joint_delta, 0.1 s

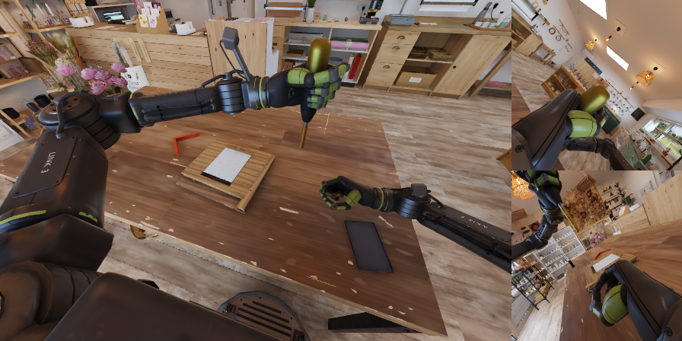R joints 69 53 -94 92 -6 49 140, 414 -77 133, -57 76 -31, 74 64 19, 0, tips 18 40 106, 19 52 108, 7 45 62, -10 43 56, -22 42 51. L joints 97 44 -90 103 22 29 160, 422 -32 434, -56 -82 7, -81 54 -22, 0, tips 36 -63 102, 20 -35 72, 6 -34 71, -9 -29 67, -21 -28 66. Torso joints 340. Base. Head 17 47. Camera 100 23 549, 65 20 -73, 29 -96 0

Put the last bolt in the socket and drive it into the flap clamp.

R485480490515581471500500t500505497i501496498m500500501r500500500l501499500 L575495439538545533516501t498497499i501492483m501489484r498486487l500489481 T501 B500500500 E500500
